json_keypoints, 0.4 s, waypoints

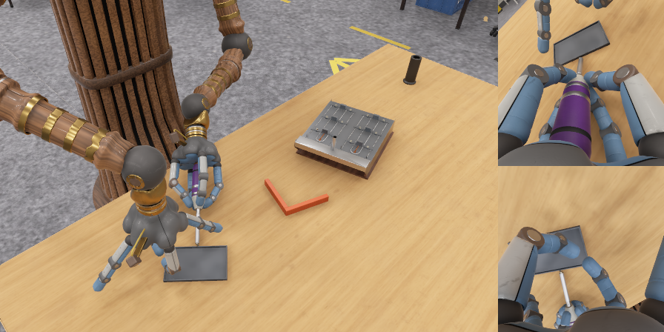R 713 -404 817, -1 0 -100, -98 18 1, 13, tips 0 -16 163, 146 0 158, 0 16 163, -143 0 160. L 623 -234 807, 70 -57 -43, -50 -82 29, 18, tips 0 19 176, 23 0 178, 1 -18 177, -15 0 177. Base. Camera 1260 -660 1630, -53 51 -68, 69 72 0
{"right": {"points": [714.0, -403.2, 937.3, 729.3, -406.6, 817.2, 696.9, -400.8, 817.5], "thumb": [0.0, -16.2, 163.0], "index": [146.0, -0.3, 157.5], "middle": [0.1, 16.4, 163.0], "ring": [-143.5, -0.3, 159.9]}, "left": {"points": [538.9, -164.9, 858.1, 613.3, -249.2, 812.2, 632.0, -218.2, 801.3], "thumb": [0.0, 19.4, 176.3], "index": [23.4, 0.2, 177.5], "middle": [1.4, -18.0, 176.5], "ring": [-15.3, 0.0, 177.5]}, "base": [0.0, 0.0, 0.000]}

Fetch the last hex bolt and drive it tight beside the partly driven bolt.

{"right": {"points": [713.5, -402.9, 937.4, 729.2, -406.6, 817.3, 696.7, -400.8, 817.5], "thumb": [0.0, -16.3, 163.0], "index": [145.8, -0.3, 157.7], "middle": [0.1, 16.5, 162.9], "ring": [-146.2, -0.3, 157.2]}, "left": {"points": [539.3, -163.5, 858.9, 617.0, -241.3, 809.3, 628.7, -222.7, 803.8], "thumb": [3.0, 3.4, 166.6], "index": [-13.4, -0.6, 150.6], "middle": [9.5, 5.1, 160.6], "ring": [-6.4, -0.5, 173.1]}, "base": [0.0, 0.2, -0.001]}
